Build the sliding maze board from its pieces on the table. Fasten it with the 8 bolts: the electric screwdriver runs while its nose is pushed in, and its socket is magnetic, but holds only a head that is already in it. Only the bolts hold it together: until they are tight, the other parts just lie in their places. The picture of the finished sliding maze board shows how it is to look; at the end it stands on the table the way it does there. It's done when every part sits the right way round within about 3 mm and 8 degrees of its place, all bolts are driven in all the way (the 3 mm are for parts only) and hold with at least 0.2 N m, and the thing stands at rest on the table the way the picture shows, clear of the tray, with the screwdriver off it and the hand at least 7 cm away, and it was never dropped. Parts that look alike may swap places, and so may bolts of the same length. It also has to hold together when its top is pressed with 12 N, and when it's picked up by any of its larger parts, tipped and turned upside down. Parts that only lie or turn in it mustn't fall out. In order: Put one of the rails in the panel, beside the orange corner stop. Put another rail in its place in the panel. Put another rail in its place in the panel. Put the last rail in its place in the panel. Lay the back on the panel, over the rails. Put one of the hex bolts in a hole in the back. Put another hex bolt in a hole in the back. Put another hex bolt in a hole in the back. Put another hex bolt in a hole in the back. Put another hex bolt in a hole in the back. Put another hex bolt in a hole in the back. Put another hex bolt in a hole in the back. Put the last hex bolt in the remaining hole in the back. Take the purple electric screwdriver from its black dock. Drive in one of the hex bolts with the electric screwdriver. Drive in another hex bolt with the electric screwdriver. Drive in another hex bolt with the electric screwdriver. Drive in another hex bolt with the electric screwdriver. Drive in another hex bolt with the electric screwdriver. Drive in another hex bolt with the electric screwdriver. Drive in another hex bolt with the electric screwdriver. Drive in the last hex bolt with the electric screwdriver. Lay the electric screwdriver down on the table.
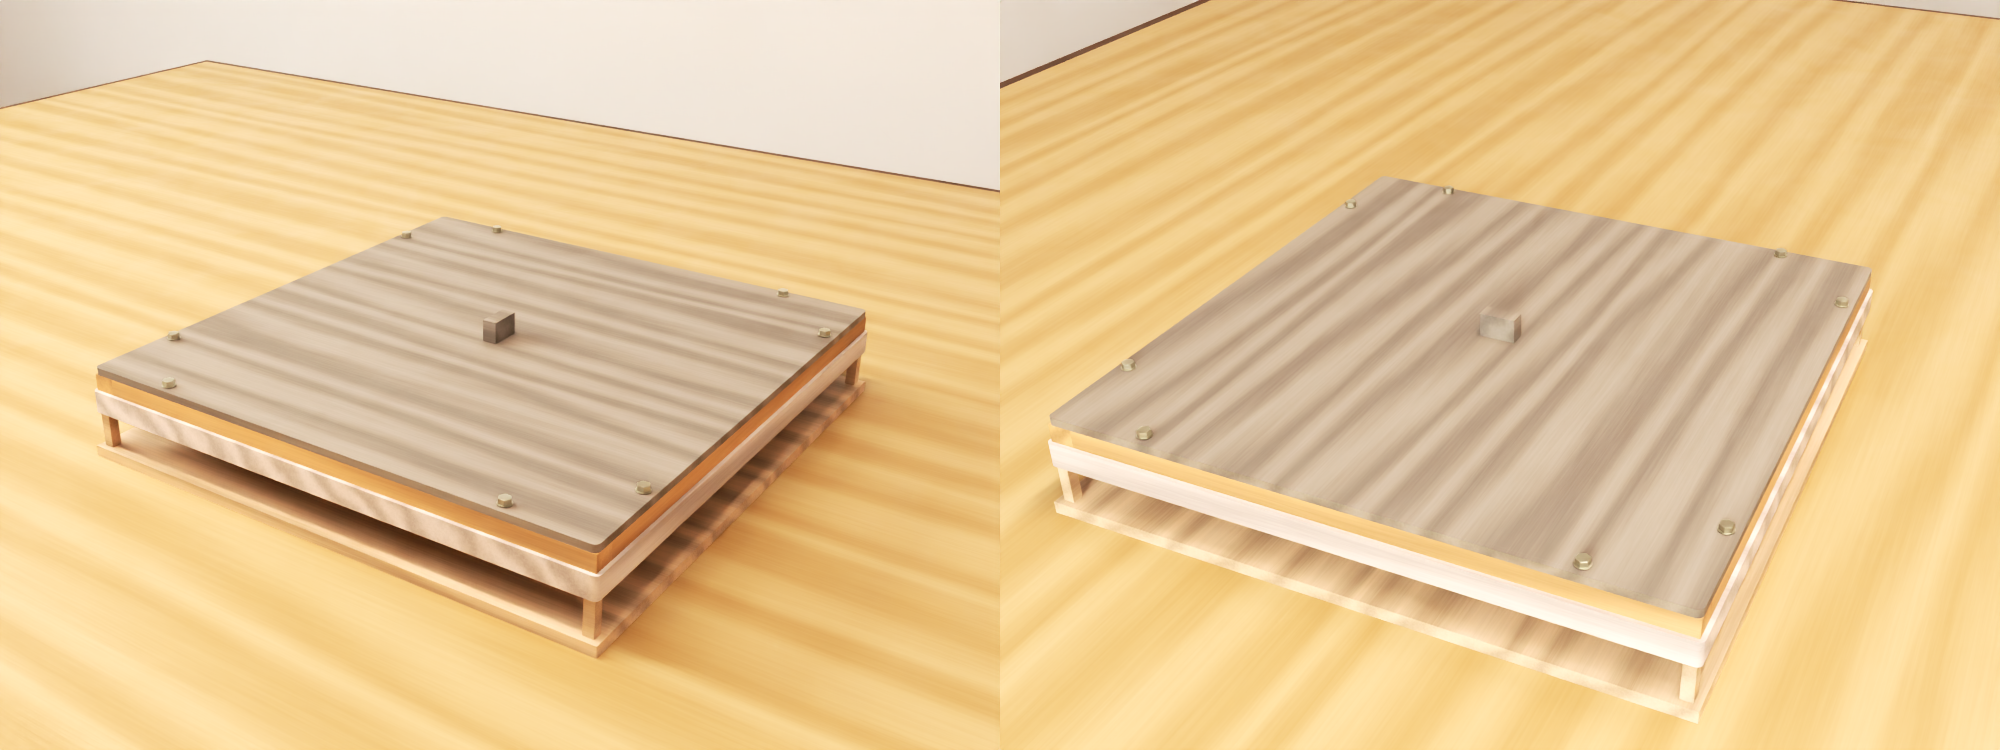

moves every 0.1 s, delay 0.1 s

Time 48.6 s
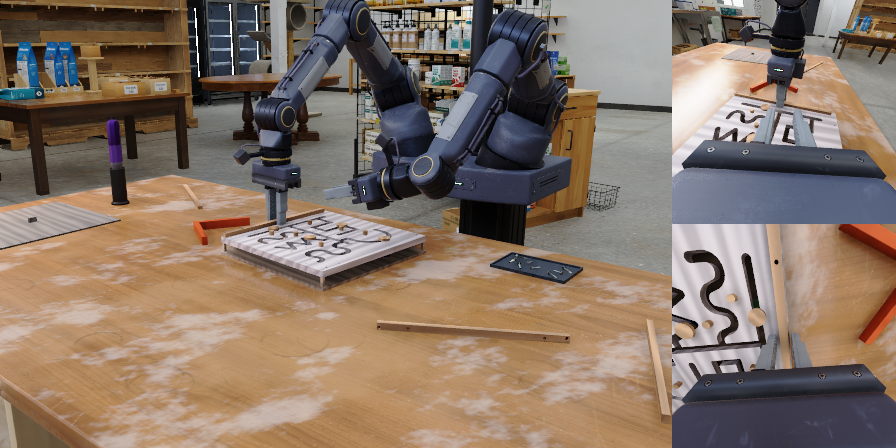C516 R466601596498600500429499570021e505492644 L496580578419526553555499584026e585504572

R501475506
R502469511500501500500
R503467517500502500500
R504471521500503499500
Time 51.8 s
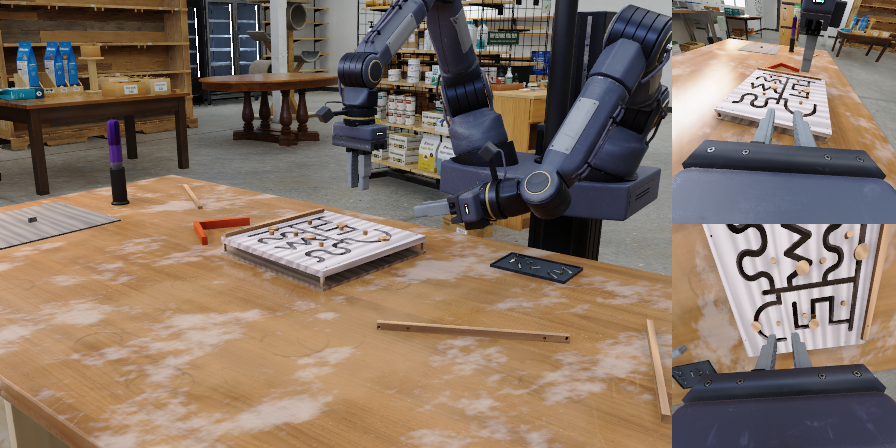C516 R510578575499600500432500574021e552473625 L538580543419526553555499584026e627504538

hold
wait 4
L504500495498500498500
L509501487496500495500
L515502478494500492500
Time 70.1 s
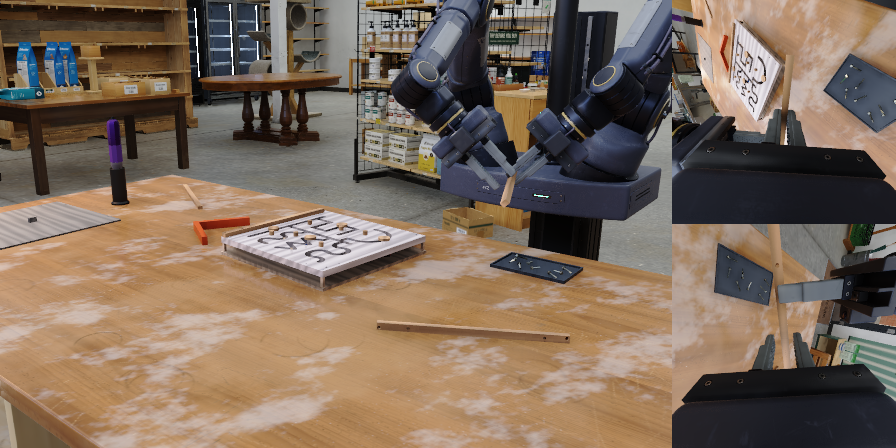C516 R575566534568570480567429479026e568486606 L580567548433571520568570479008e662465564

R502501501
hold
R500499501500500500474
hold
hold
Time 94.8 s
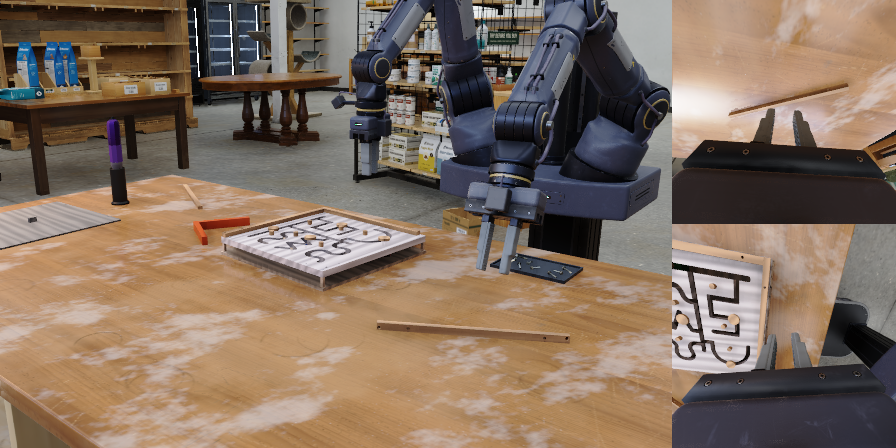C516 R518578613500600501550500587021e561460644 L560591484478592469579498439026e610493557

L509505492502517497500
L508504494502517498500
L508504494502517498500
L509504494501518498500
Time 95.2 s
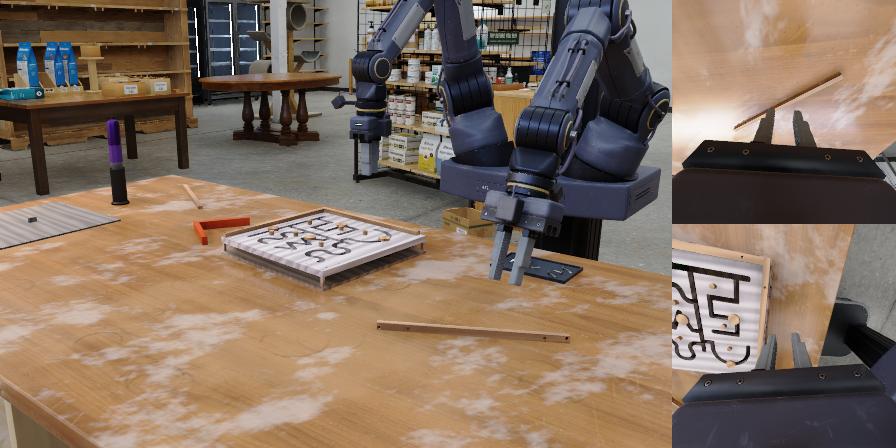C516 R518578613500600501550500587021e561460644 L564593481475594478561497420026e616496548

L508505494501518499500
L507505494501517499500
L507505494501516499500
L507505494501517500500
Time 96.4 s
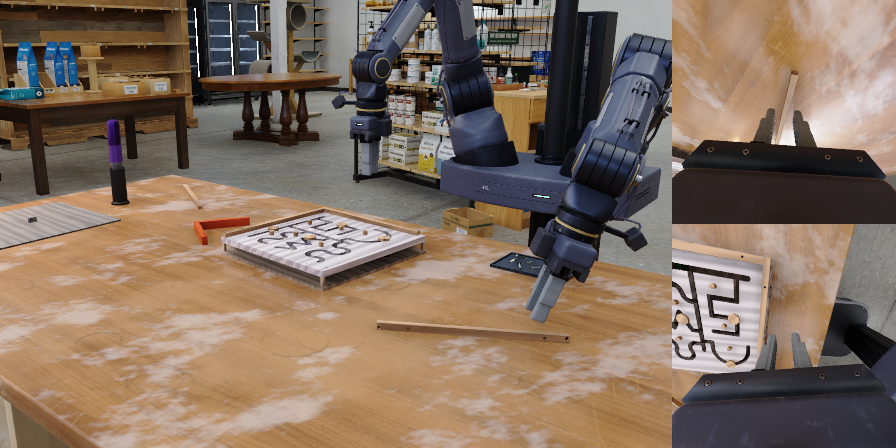C516 R518578613500600501550500587021e561460644 L573604472467594504488500401026e630519531

L503515499
L501509501
hold
hold
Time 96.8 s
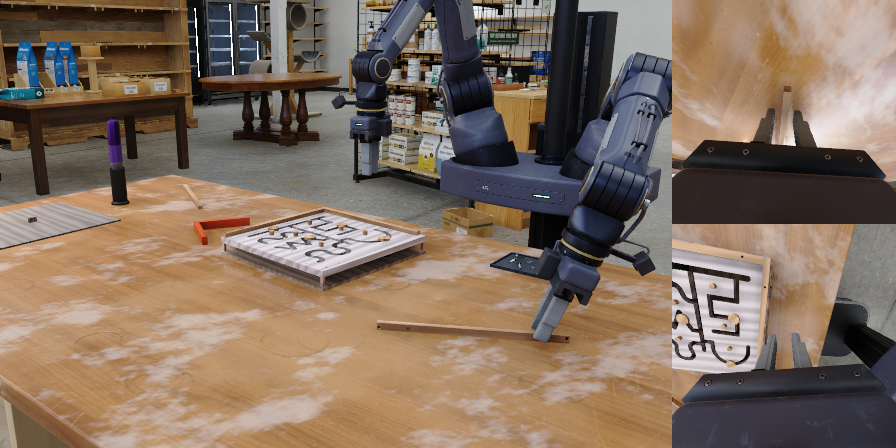C516 R518578613500600501550500587021e561460644 L574609471466594506484500401026e630523530

hold
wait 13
L500500501500500500474
hold
hold
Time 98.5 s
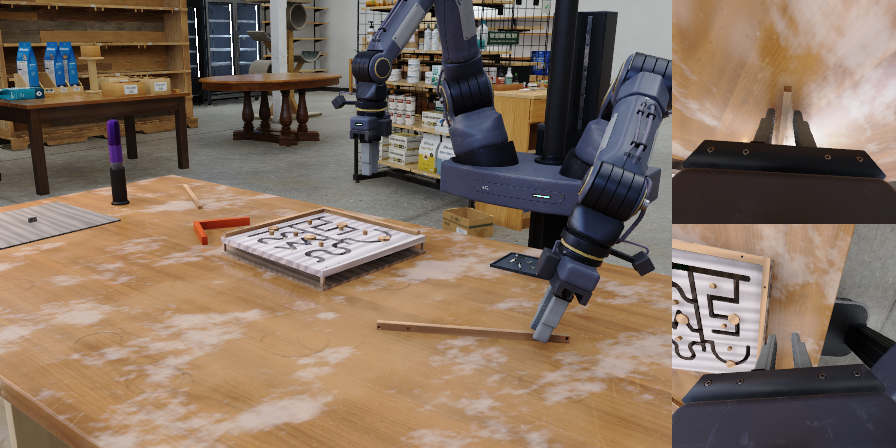C516 R518578613500600501550500587021e561460644 L574610471466594506484500401026e630523530

hold
hold
hold
hold
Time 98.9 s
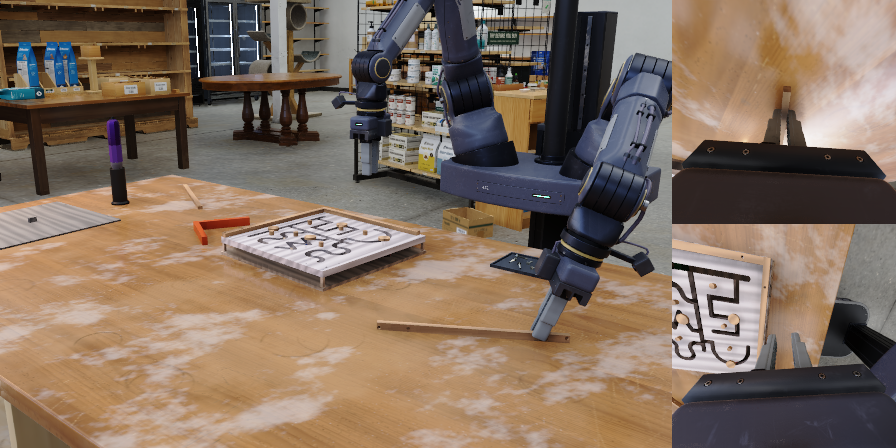C516 R518578613500600501550500587021e561460644 L574610471466594506484500401009e630523530

L501492501
L501483501
L500473507501500500500
L499468516502498500500
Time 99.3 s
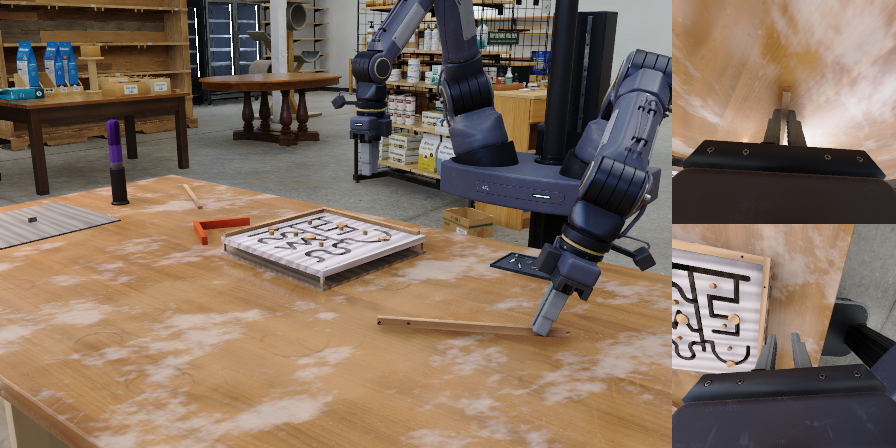C516 R518578613500600501550500587021e561460644 L574605471466594506484501401009e631518531

L497467528506495499500
R501499501499500500505 L496469539510492499500
R502497494498501500500 L494474545512490499500
R504494485498503499500 L492478547513489500500
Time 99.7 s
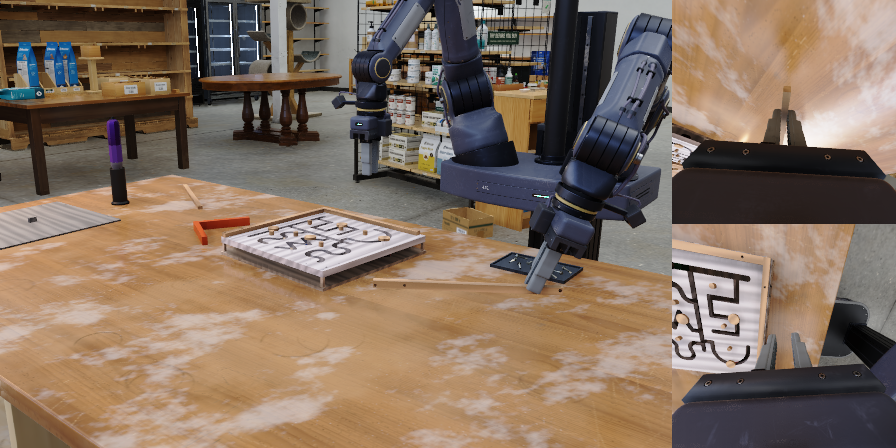C516 R518577613500600500550500586021e561460644 L572591485466593512494511401009e633501537

R507491474496505497500 L492482545514489500500
R509488465493507496500 L492483544515489501500
R511486458491509494500 L492484543515489501500e503482511
R512485455490511493500 L493485541514488502500
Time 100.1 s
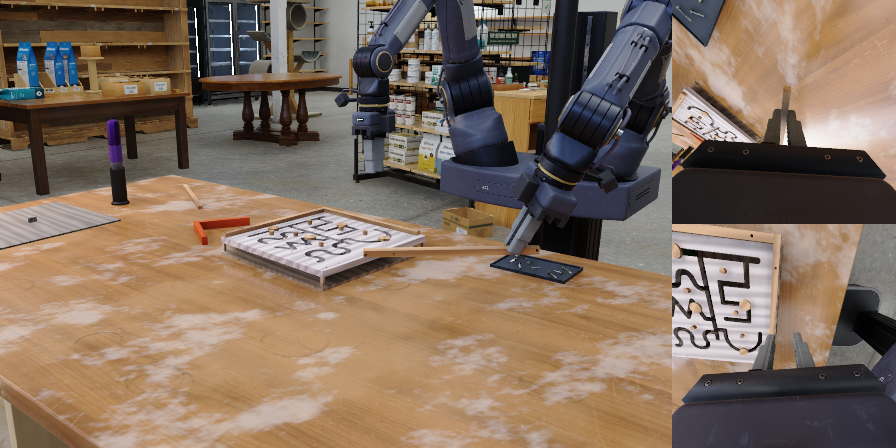C516 R521573600504600492558504581026e561461642 L569584504463589525510531405009e635491542

R512485453489512492500 L492484542514488503500
R512485456489512491500 L492483541513489503500
R512485455489512490500 L492482542513489504500
R513485456489511490500 L492482542513489504500
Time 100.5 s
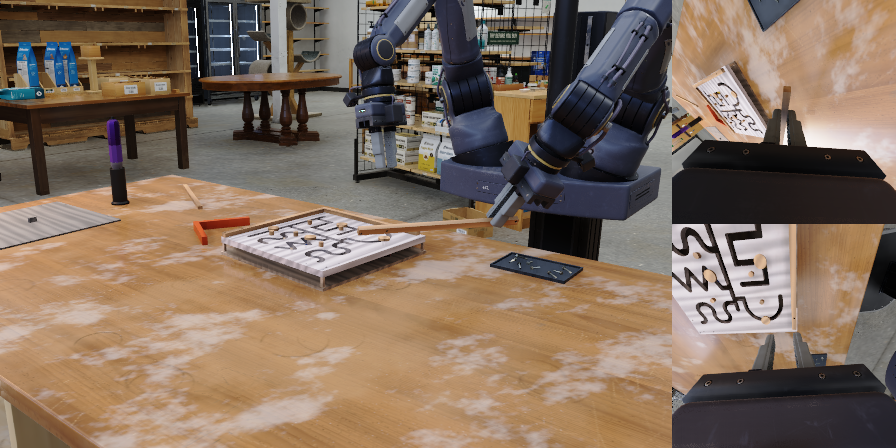C516 R526567579514596475573507568026e560462639 L565577522454581535525550417009e639483547

R512485455490511490500 L492482541512489504500
R511484454490511490500 L492483541511491505500
R510485457491509491500 L493486536509493504500
R509486462493507492500 L495488530506494503500
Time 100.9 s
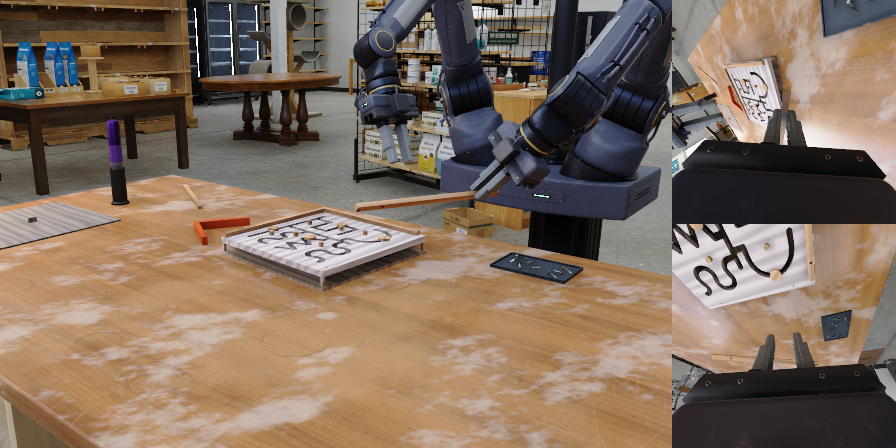C516 R531560559523588459584504555026e558465634 L561570540443571541533565432009e645477551

R507488468495506494500 L496489525504495503500
R506491476496504496500 L498492519503497502500
R504495486498502497500 L499495512502499501500
R501498495
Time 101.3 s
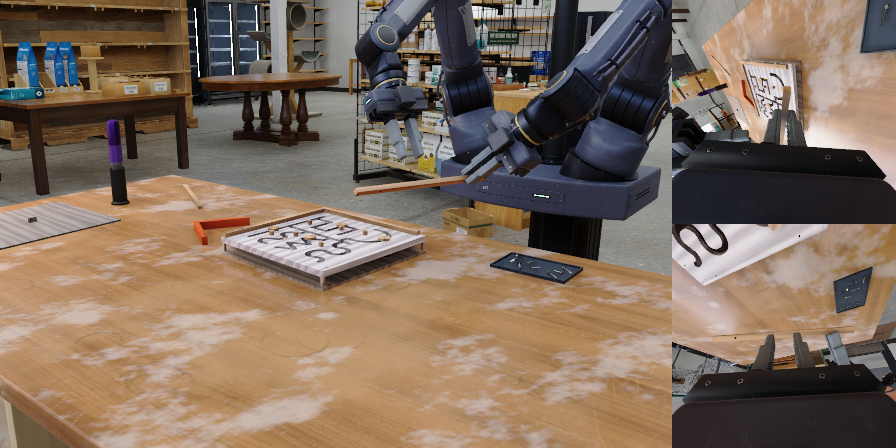C516 R534556546527583452588500548026e558468630 L560566549438567541535570438009e648474553

R500499500499500500500
L500499501
hold
hold
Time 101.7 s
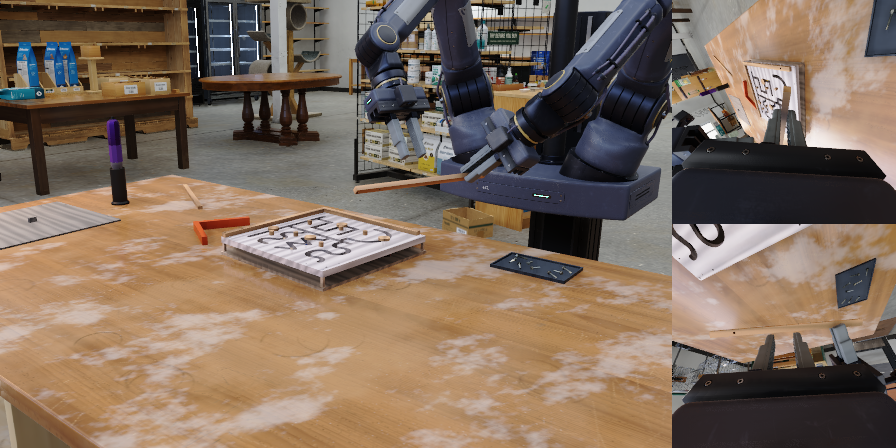C516 R534556545527583451588500548026e558468630 L560566550438567541535571438009e648474553

hold
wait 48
B500499501
B498493508
B496481520
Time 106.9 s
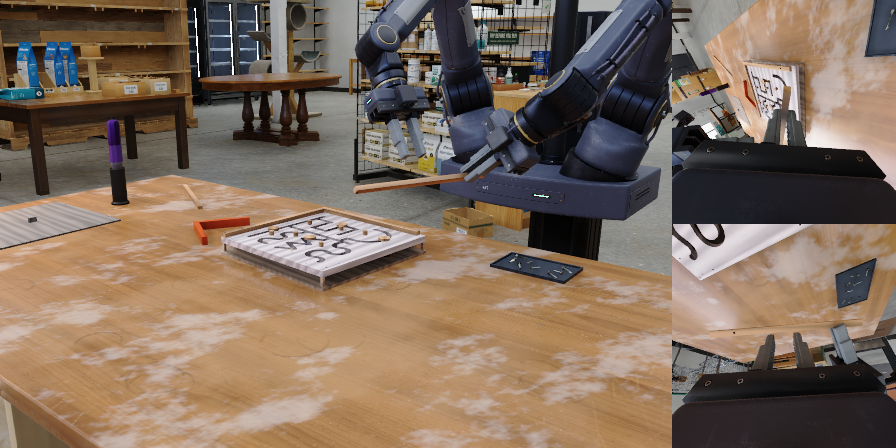C516 R535556545527583451587500549026e557468630 L560566550438567541535571439009e648474554

B494468533
B492457543
B491449552
B491443559
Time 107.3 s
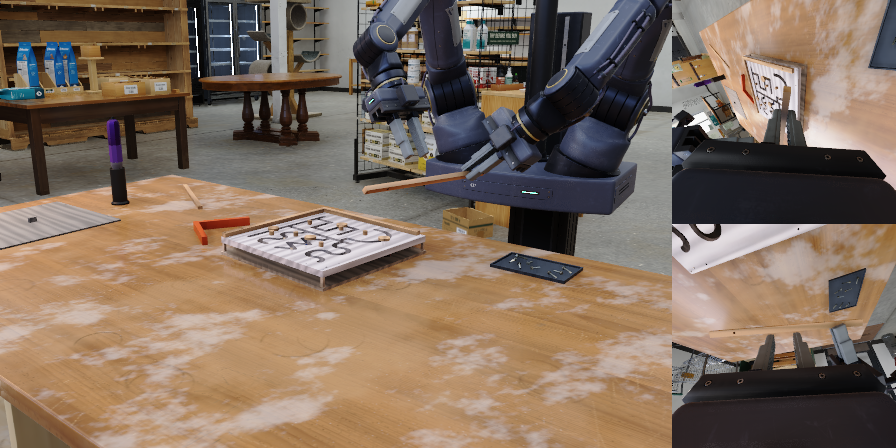C516 R537556548533583455580500559026e548468635 L561566556433567533542570443009e648474570

B490438564
B490439562
B491443558
B492447554
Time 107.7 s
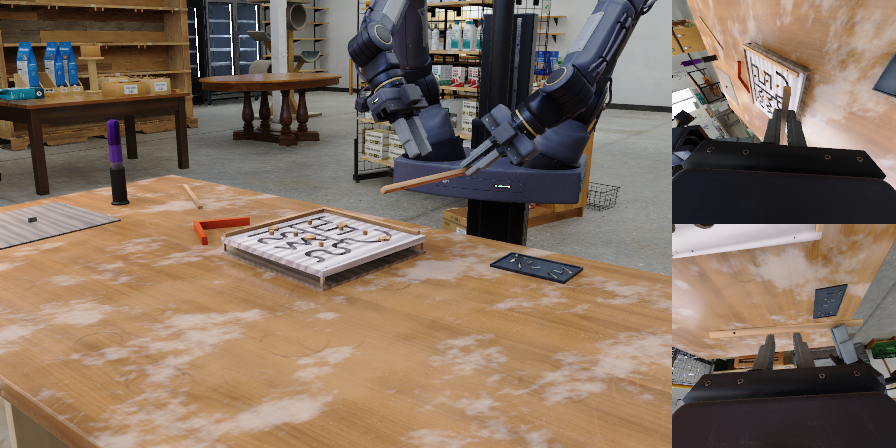C516 R539556551541583462568500574026e534468639 L561566564428567519552570452009e644474594

B492455547
B493465536
L502499501 B495477523
B498490511
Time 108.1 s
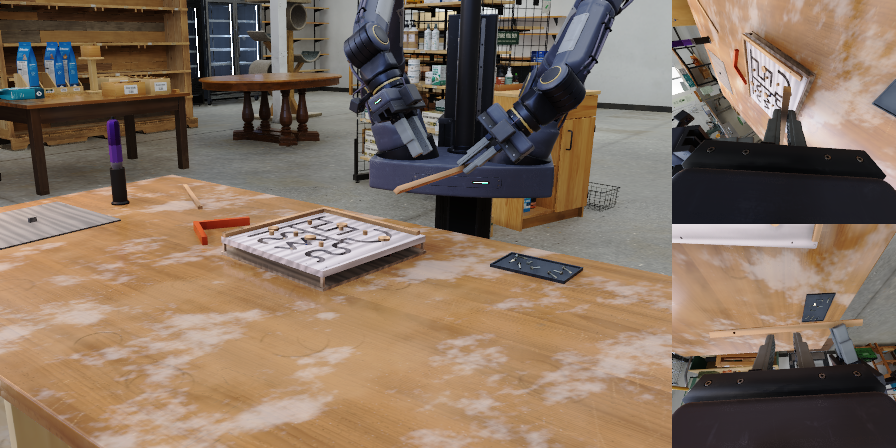C516 R540556554545583467559500581026e526468640 L561566568426567511558570458009e640474608

hold
hold
hold
hold
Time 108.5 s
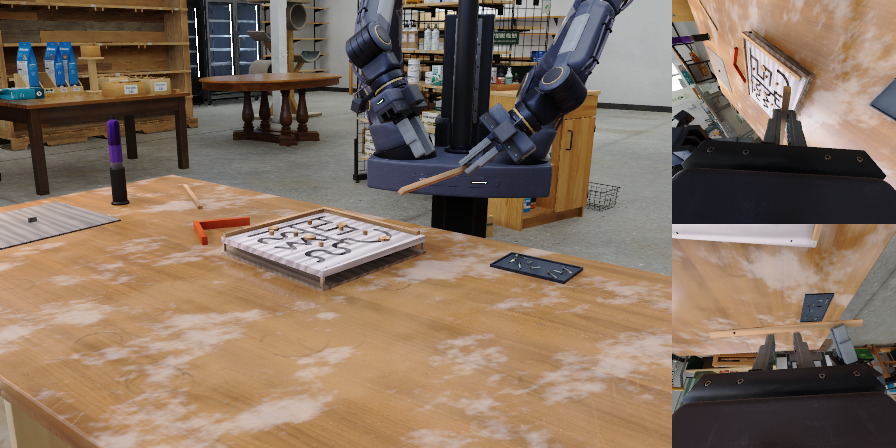C516 R541556553545583467559500581026e526468640 L562566568426567511558571459009e640474609

hold
hold
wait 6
R500499501499499500500
R500501501496494502500
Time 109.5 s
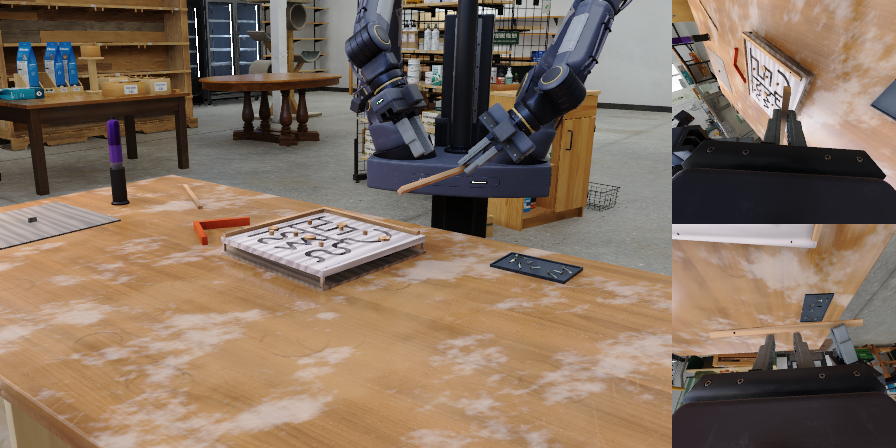C516 R541556553545583467559500581026e525468640 L562566568426567511558571459009e640474609

R501503501492488504500
R501503501490485504500
R500502501490485504500
R500502501490485504500
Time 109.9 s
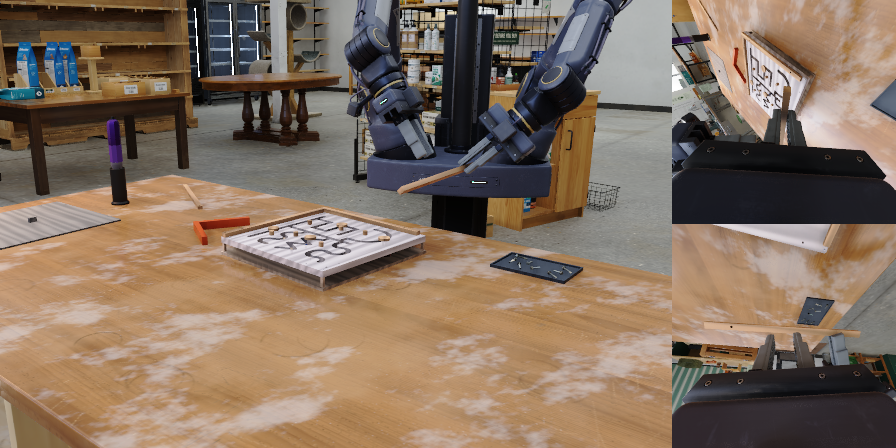C516 R541557553547581466543513589026e522468640 L562566568426567511558571459009e640474609

R501502501490485504500
R501501500489486505500
R501501500489486505500
R501501501490486505500
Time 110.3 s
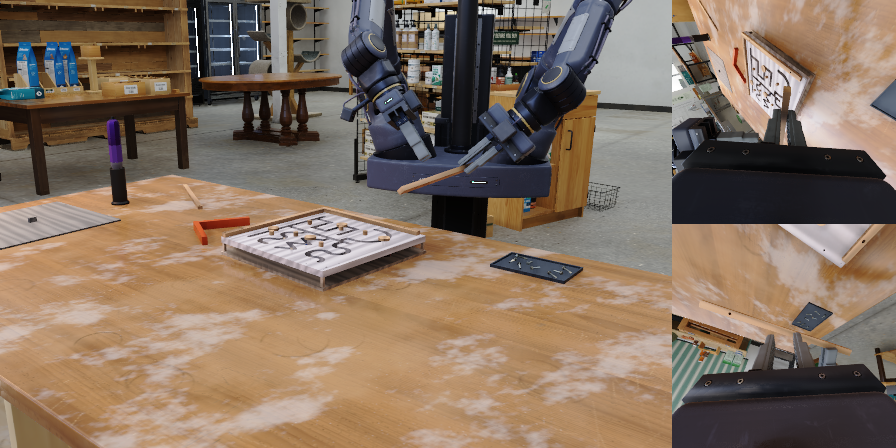C516 R541558553549579464521530593026e518469640 L562566568426567511558571459009e640474609

R500502501490486505500
R501501500489486505500
R501501500489486505500
R502501500489486505500
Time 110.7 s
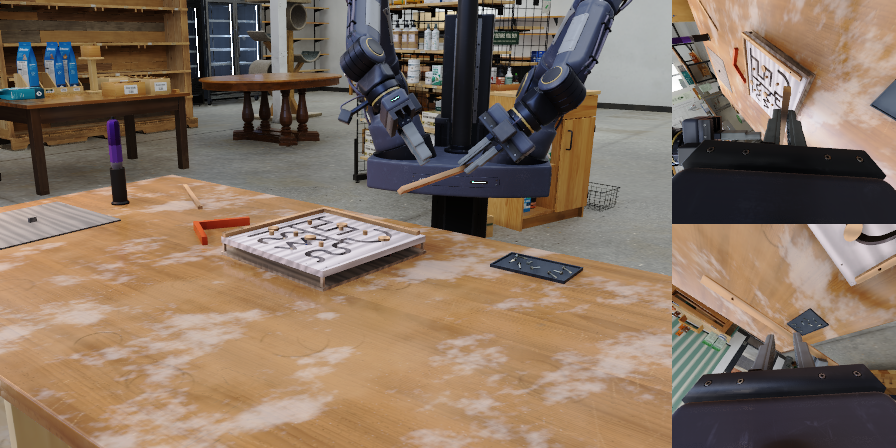C516 R542559553551577462498545589026e514469640 L562566568426567511558571459009e640474609

R502501500489486505500
R501501500489487505500
R502501500489487505500
R502501500489486505500
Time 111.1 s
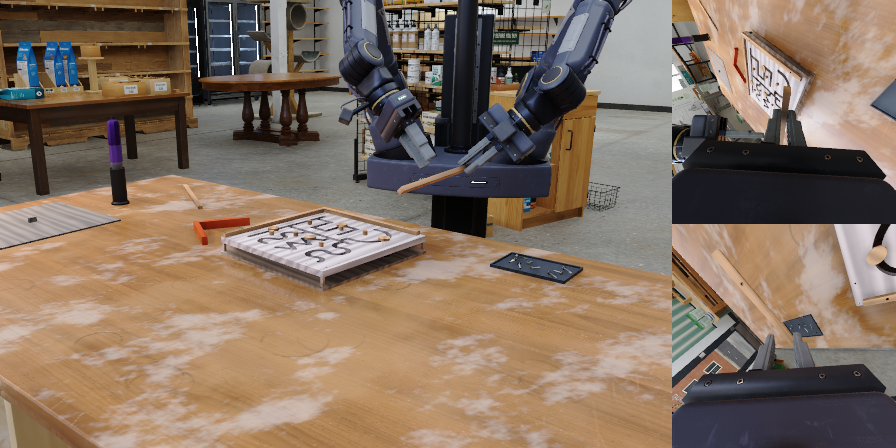C516 R542560552553575460476558578026e510471640 L562566568426567511558571459009e640474609

R502501500489486505500
R501501500489487505500
R501502500488487506500
R502501500488488506500
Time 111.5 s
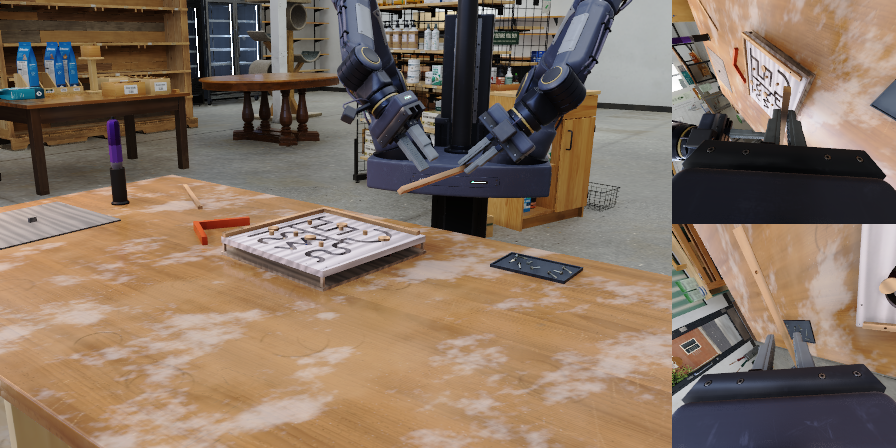C516 R543561552556572459457567560026e506472639 L562566568426567511558571459009e640474609

R503501500489488505500
R504504498492491504500
R506508496495495502500
R508510495
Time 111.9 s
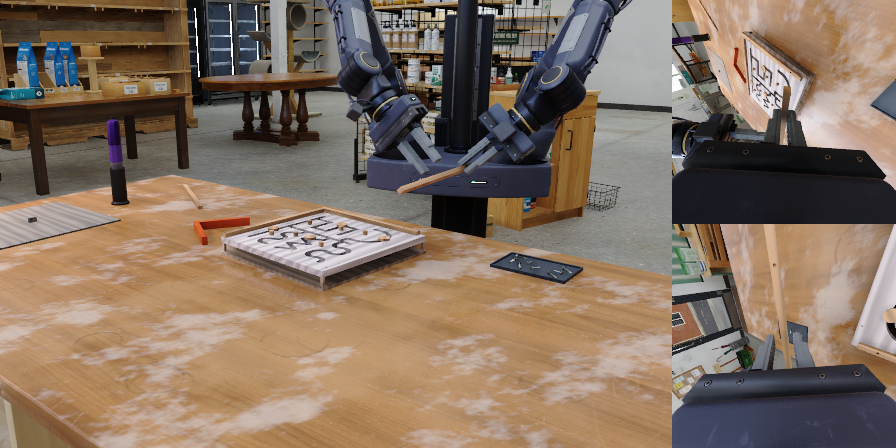C516 R545563551557570457444571542026e503475637 L561566568426567511558570459009e640474609

R509509495
R506505498
hold
hold
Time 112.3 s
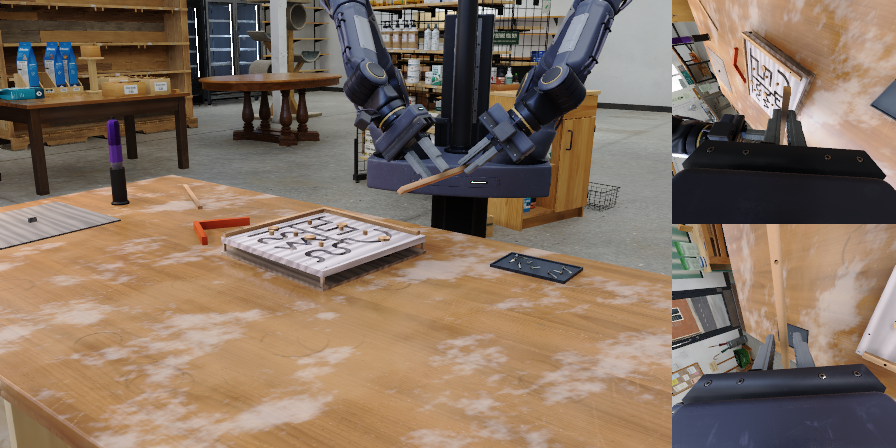C516 R547566549557570457443572541026e504476635 L562566568426567511558571459009e640474609

R500499501500500500474
hold
hold
hold
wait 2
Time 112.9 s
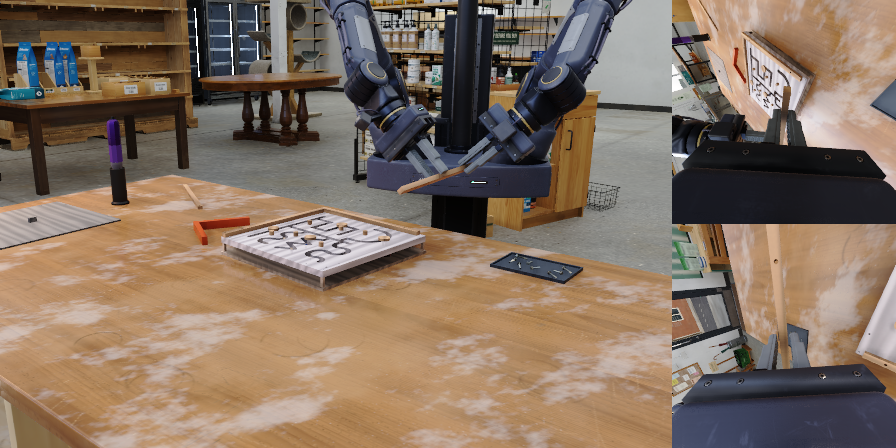C516 R547566549557570457443572541011e504476635 L562566568426567511558571459009e640474609

L500499501500500500517
hold
hold
hold
hold
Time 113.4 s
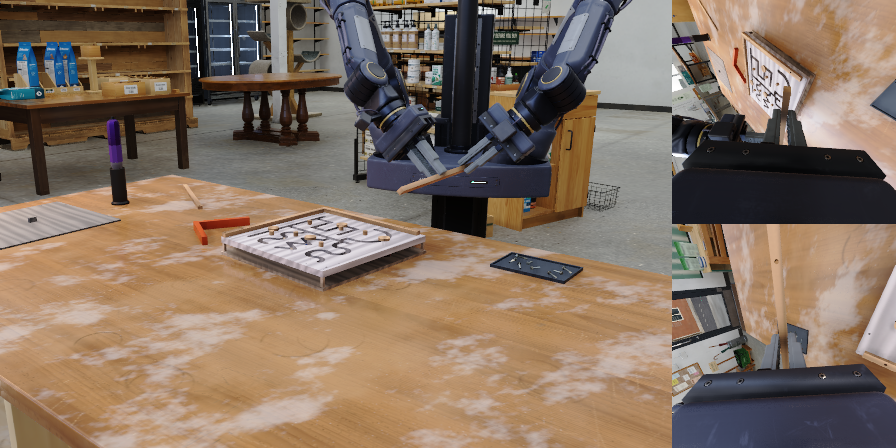C516 R547566549557570457443572541011e504476635 L561566568426567511558571459024e640474609

hold
L501498501
L507493500
L512486500
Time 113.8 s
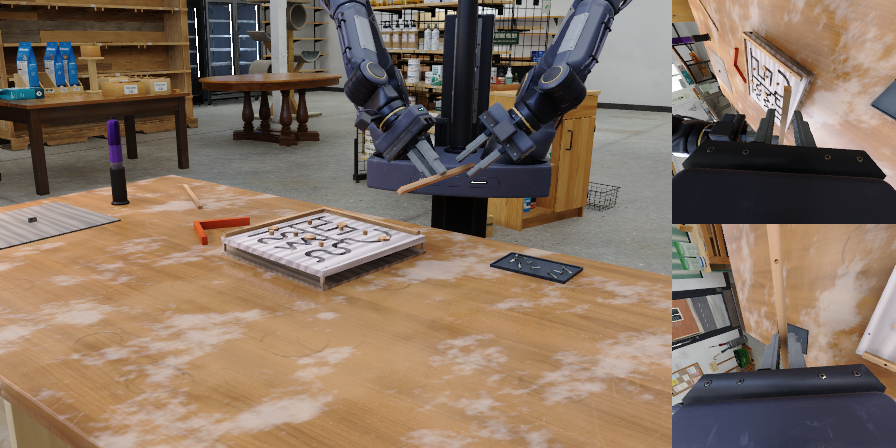C516 R547566549557570457443572541011e504476635 L563565568426567511558571459026e640473610

R500499501 L507478502498500499500
R498500501 L495475505496501498500
R490502501501497502500 L476481508491502496500
R481505501502493503500 L462491509487503494500
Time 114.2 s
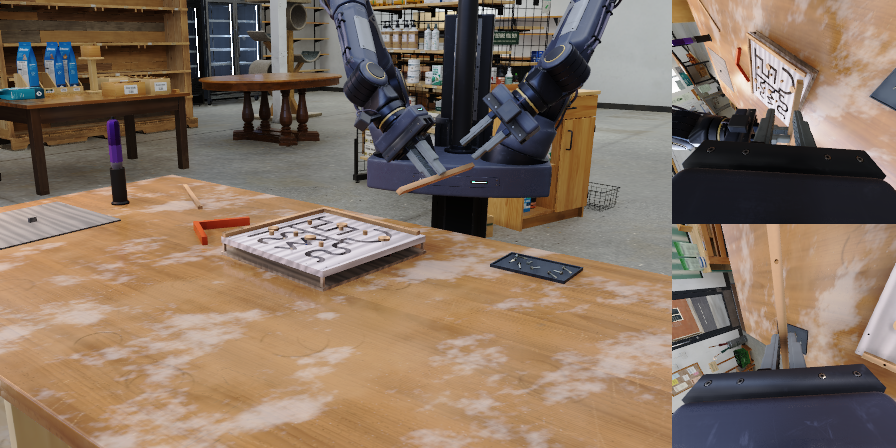C516 R546566549557571459442571540011e504477635 L560556569429570507559565453026e640468616

R473508500503489505500 L456496509484504493500
R469509501504486507500e501512486 L459498508484504492500
R469509501504485508500 L462498507484504491500
R471508501503485508500 L464499507484504491500
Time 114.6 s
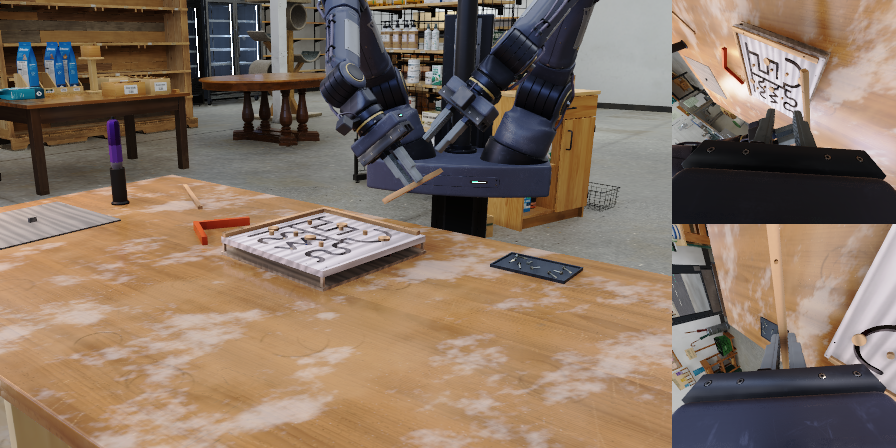C516 R533570549557578474429563531011e503482630 L542555572438578494563545436026e627465620

R471508501503484508500 L463499507484504491500
R472507501503484509500 L463499507485504491500
R473508501502485509500 L464499508485504491500
R474508501501485509500 L463499510485504491500
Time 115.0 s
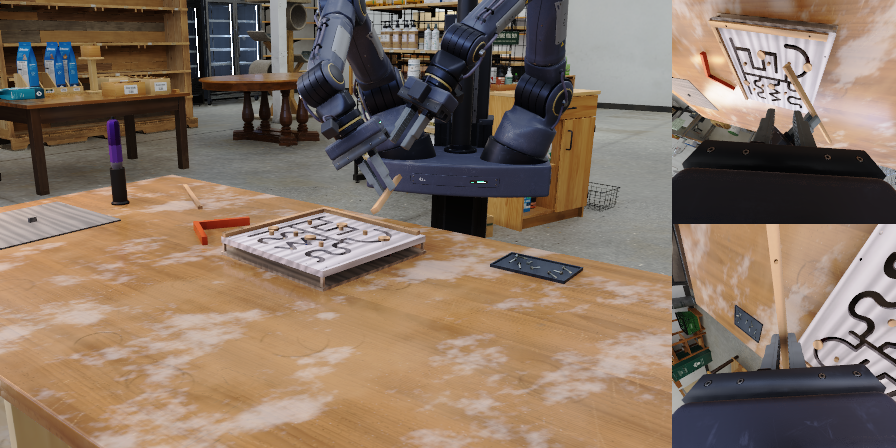C516 R520574549551586491416552514011e502489624 L525555575448583479562519424026e608463628

R474507501501485509500 L467499509488503492500
R474506500501484509500 L471499507491503494500
R475507499500485509500 L479499505494502496500
R475507499499485509500 L485500504496501497500
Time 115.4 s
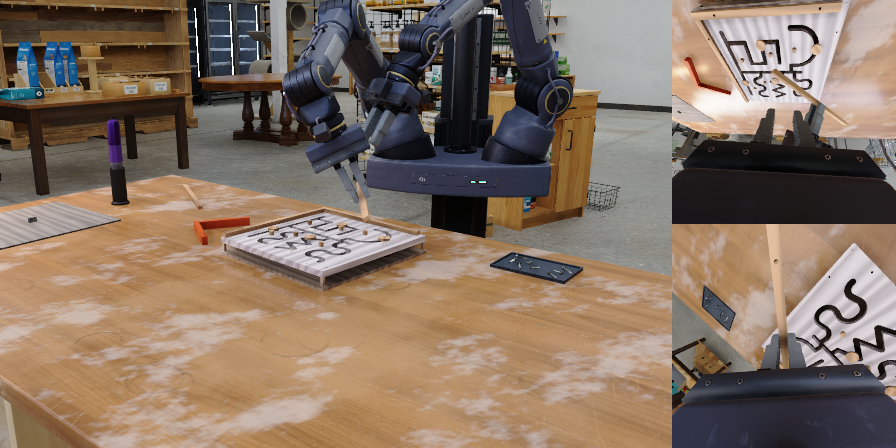C516 R509578548540592502409540494011e502496619 L513555578455584469560503420026e592465637

R475506500498484509500 L492499503
R475506500498484509500
R474506499498484509500
R474506498497485509500
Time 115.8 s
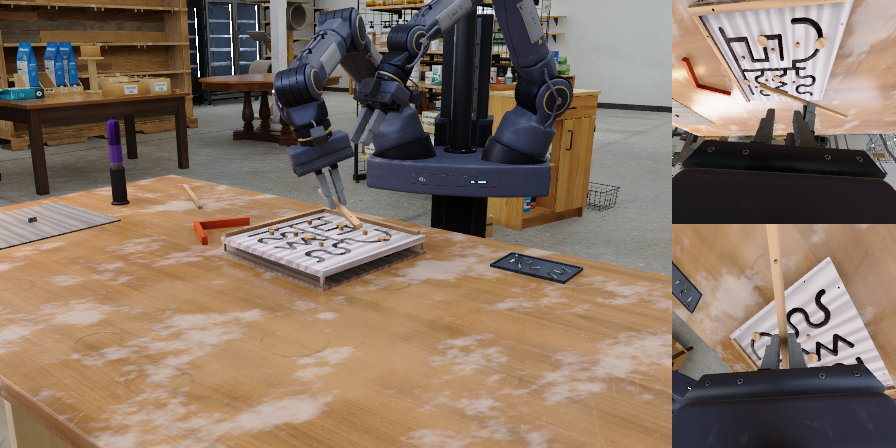C516 R497581548526596507408527471011e502502616 L510555578456584468560500420026e590466639

R473506499497485509500
R473506499496485508500
R472507498496485508500
R471509497495484508500
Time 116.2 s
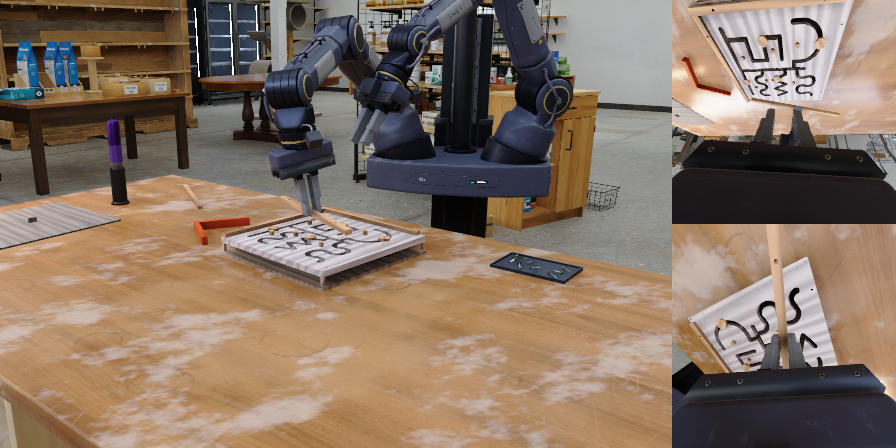C516 R484584547513599507415514449011e501505615 L510555579456584468560501420026e590466639

R470511497495485507500
R469514497495485507500
R474518497495488506500
R482520498496492504500
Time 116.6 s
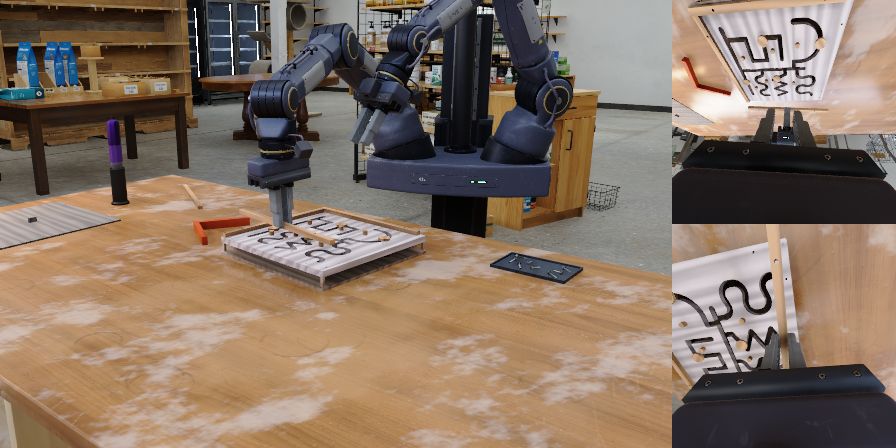C516 R471591545502600501428502431011e497509615 L510555579456584468560501420026e590466639

R492517500
R498514500
R501508501
hold
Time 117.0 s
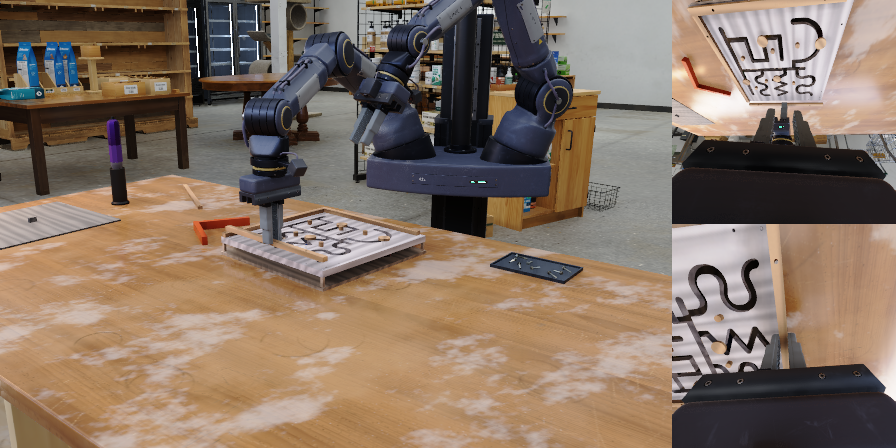C516 R469597545501600499430500429011e496513614 L510555578456584468560501420026e590466639

hold
hold
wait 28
R501500501500499500500
R500503501
